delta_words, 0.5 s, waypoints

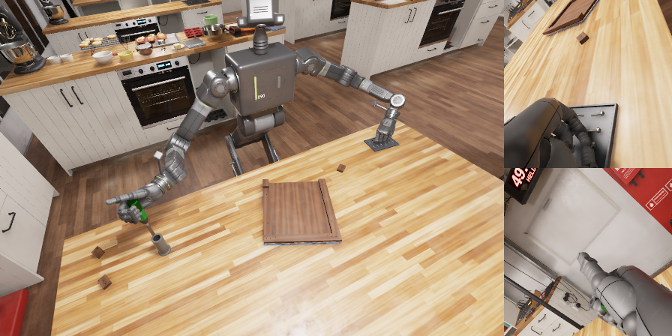R -385 561 395, 16 1 -99, -99 0 -16, 0, tips 65 95 80, 22 47 76, 5 45 76, -12 44 76, -30 50 78. L 619 852 1041, -3 100 -5, 59 5 81, 0, tips 18 -40 105, 19 -53 107, 6 -45 63, -10 -43 56, -21 -41 51. Base. Camera 850, -5 69 72, 100 7 0

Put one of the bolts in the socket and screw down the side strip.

R right 0 tipaway 0t499500500i500500497m500500496r500500498l500501500 L left 1 up 13 near 1 tipaway 0 open 1t500498500i500502499m500501503r500501503l500501502 B500500500
